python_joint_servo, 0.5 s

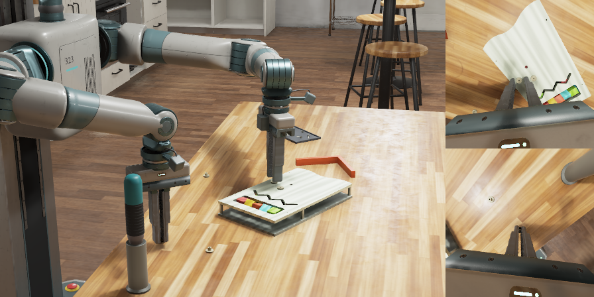R joints 110 60 -123 120 -89 71 -77, 505 -346 25, -1 0 -100, -72 -69 0, 7. L joints 85 13 -82 79 -96 95 -76, 662 4 61, -1 -1 -100, 61 -79 0, 26. Torso joints 572. Base. Camera 1136 -1682 720, -32 89 -32, 94 34 -1
right.servo_j([1.924, 1.043, -2.155, 2.097, -1.553, 1.242, -1.336])
right.gripper.move(0.007)
left.servo_j([1.479, 0.220, -1.433, 1.385, -1.672, 1.664, -1.327])
left.gripper.move(0.026)
torso.move(0.572)
base.move(0.000, 0.000, 0.000)

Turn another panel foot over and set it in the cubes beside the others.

right.servo_j([2.021, 1.150, -2.001, 1.971, -1.048, 1.285, -1.450])
right.gripper.move(0.000)
left.servo_j([1.429, 0.415, -1.164, 1.486, -1.341, 1.606, -1.197])
left.gripper.move(0.031)
